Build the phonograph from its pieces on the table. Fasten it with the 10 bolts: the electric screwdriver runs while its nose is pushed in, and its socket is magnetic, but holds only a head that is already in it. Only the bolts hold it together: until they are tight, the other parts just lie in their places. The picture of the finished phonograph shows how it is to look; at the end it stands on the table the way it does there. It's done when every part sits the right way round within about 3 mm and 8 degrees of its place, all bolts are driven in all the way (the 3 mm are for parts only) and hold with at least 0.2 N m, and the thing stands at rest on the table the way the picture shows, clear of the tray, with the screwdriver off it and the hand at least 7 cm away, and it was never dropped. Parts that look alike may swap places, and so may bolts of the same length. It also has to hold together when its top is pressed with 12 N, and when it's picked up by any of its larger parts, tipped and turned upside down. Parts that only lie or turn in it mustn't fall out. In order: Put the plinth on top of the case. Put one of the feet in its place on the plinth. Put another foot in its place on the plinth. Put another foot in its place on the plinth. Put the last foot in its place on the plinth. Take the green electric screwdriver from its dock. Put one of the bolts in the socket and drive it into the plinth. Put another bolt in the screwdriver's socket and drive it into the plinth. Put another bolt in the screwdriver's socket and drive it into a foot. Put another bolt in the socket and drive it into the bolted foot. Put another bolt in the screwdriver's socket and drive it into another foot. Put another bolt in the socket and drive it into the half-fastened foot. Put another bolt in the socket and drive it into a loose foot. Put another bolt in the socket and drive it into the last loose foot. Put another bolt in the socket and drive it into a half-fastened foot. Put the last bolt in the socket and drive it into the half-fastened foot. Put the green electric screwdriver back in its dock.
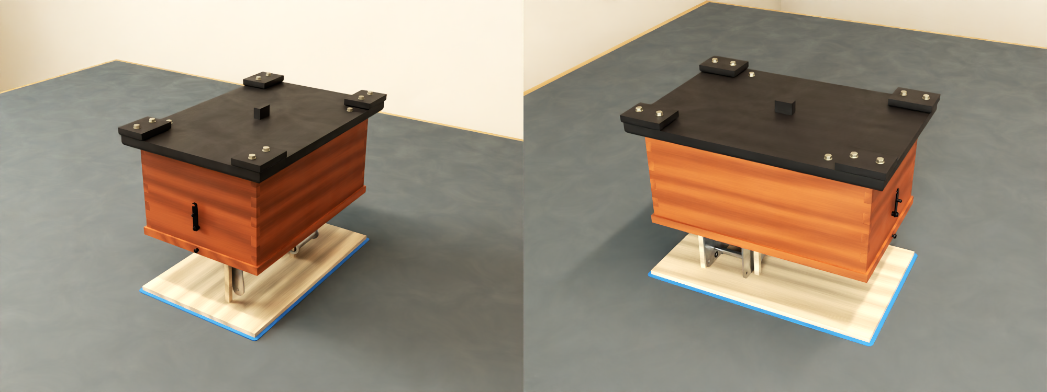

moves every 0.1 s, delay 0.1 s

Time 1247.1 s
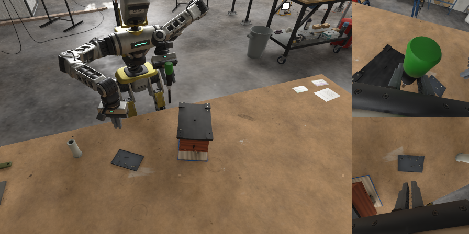C545 R438679411501600500400501503007e385627461 L495647449525561425405500469029e530598542

R499514503500509500500
R498525503500517500500
R499534504500525500500
R500537504501531500500
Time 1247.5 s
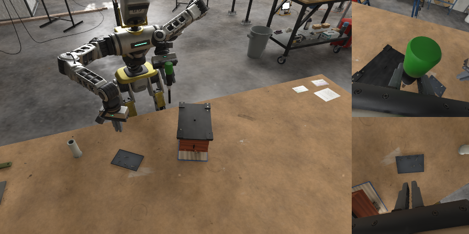C545 R437687412501600499402501522007e383629461 L495647449525561425405500469029e530598542

R499535503501533500500
R498532502500533501500
R498531502500533501500
R500530502500533500500
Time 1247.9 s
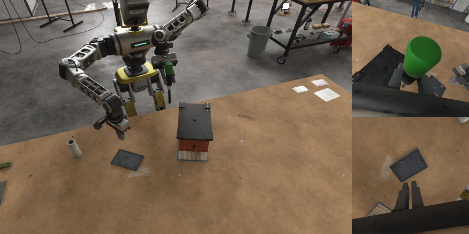C545 R437702414500600500425500566007e382635460 L495647449525561425405500469029e530598542

R500532503500533500500
R500535504500533500500e503510498
R499538504500533500500 Le500500500
R499541503499529500500e507515498
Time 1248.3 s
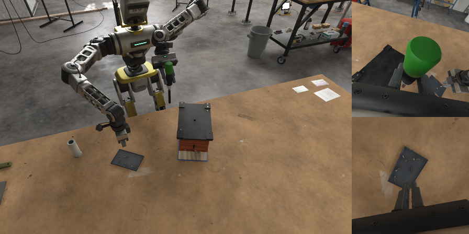C545 R437717415500600500466500594007e383640459 L495646449525561425405500469029e530598542

R501543502500523500500
R502535500500515500500
R500527500
R499516500
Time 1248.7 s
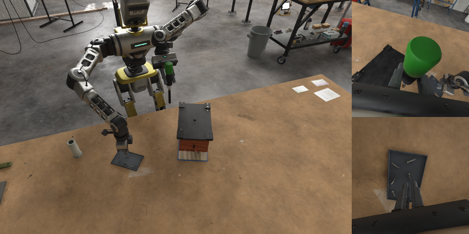C545 R437734416500600500495500600007e387647458 L495647449525561425405500469029e530599542

R499506500
hold
hold
hold
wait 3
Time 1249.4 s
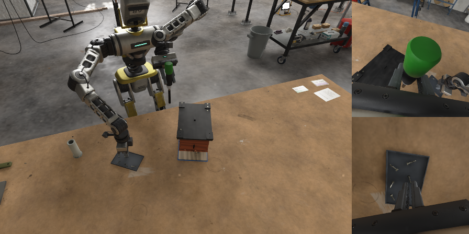C545 R437737416500600500495500600007e388650458 L495647449525561425405500469029e530599542

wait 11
R500503500
R500509499
R500512499500499500500
R500510500
R500508501
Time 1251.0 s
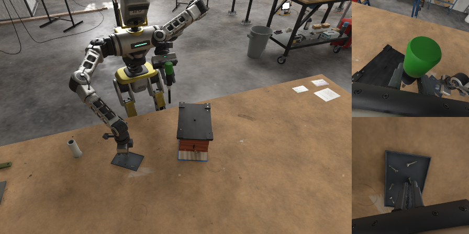C545 R437740415500600500494500600007e389652458 L495647449525561425405500469029e530599542

R500507500
R500505500
hold
hold
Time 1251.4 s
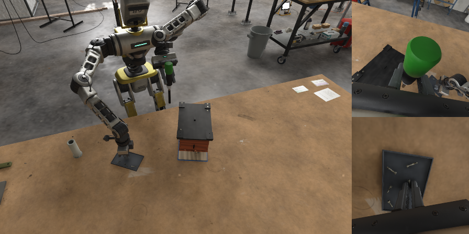C545 R437743415500600500494500600007e390654458 L495647449525561425405500469029e530599542

R499501500500500500497
hold
hold
hold
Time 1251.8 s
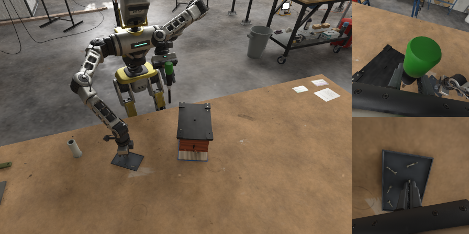C545 R437743415500600500494500600002e390654458 L495647449525561425405500469029e530599542

R500501501500500500497
hold
hold
R500501500500500500505
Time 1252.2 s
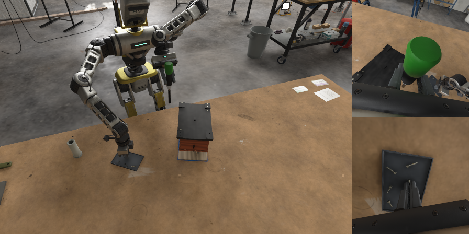C545 R437743416500600500494500600001e390653458 L495647449525561425405500469029e530599542

hold
hold
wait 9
R500498500 L500502500
R500489501 L500510501
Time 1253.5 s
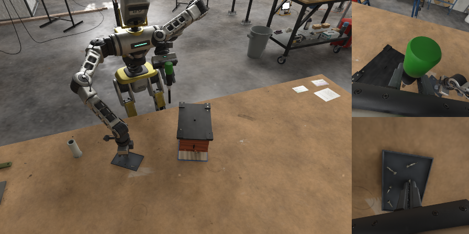C545 R437743416500600500494500600002e390654458 L495647449525561425405500469029e530599542

R502480502501497499500 L500517501
R508477505503489496500 L500519500
R514480509504480493500 L500516500e500502494
R518484512505474491500 L500508500
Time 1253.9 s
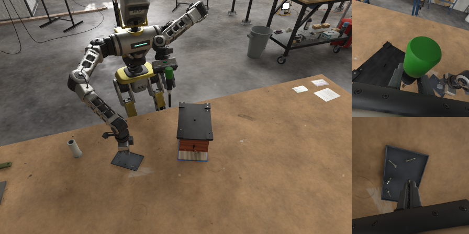C545 R439735417504600503482498598002e387650458 L495654449525561425405500469029e531601540

R521486514506471489500
R521488514505469488500
R520487513504469487500
R518488513503470485500
